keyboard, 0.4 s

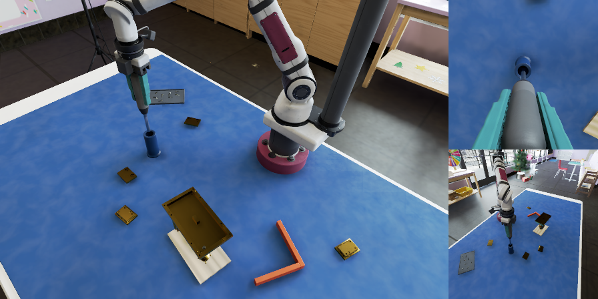R -224 492 661, -1 100 0, 86 1 -50, 33. Camera 724, 2 73 69, 100 -2 0

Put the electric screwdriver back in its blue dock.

> a2 f32 w1 x33
